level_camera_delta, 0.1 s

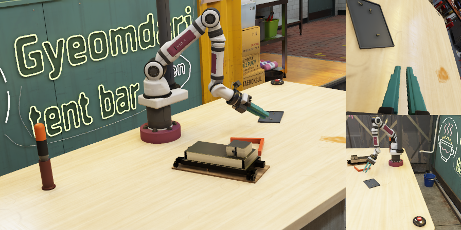R 332 686 2005, 80 58 16, 53 -58 -62, 11. Camera 748, -2 31 95, 100 7 0

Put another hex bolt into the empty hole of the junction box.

R514507541533519495500
